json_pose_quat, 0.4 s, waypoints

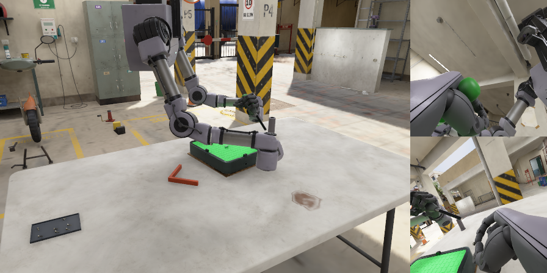R 480 -167 130, -36 83 -43, 85 48 21, 0, tips 16 41 108, 21 51 109, 5 44 66, -12 42 58, -27 39 53. L 374 -11 294, -75 -66 12, -48 40 -78, 0, tips 15 -23 124, 19 -30 116, 5 -44 77, -11 -39 75, -27 -37 73. Base. Camera 319 -1346 641, -7 93 -37, 100 7 -1
{"right": {"position": [0.480, -0.167, 0.130], "rotation": [0.410, -0.377, -0.756, -0.344], "gripper": 0.000, "thumb": [0.016, 0.041, 0.108], "index": [0.021, 0.051, 0.109], "middle": [0.005, 0.044, 0.066], "ring": [-0.012, 0.042, 0.058], "little": [-0.027, 0.039, 0.053]}, "left": {"position": [0.374, -0.011, 0.294], "rotation": [0.513, -0.061, -0.662, 0.543], "gripper": 0.000, "thumb": [0.015, -0.023, 0.124], "index": [0.019, -0.030, 0.116], "middle": [0.005, -0.044, 0.077], "ring": [-0.011, -0.039, 0.075], "little": [-0.027, -0.037, 0.073]}, "base": [0.000, 0.000, 0.000]}

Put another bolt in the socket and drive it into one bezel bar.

{"right": {"position": [0.523, -0.112, 0.138], "rotation": [0.465, -0.440, -0.665, -0.385], "thumb": [0.017, 0.043, 0.107], "index": [0.021, 0.047, 0.107], "ring": [-0.011, 0.041, 0.059], "little": [-0.027, 0.039, 0.054]}, "left": {"position": [0.375, -0.015, 0.292], "rotation": [0.506, -0.066, -0.669, 0.540], "thumb": [0.018, -0.039, 0.120], "index": [0.018, -0.013, 0.101], "middle": [0.005, -0.043, 0.074], "ring": [-0.011, -0.041, 0.066], "little": [-0.027, -0.037, 0.059]}}
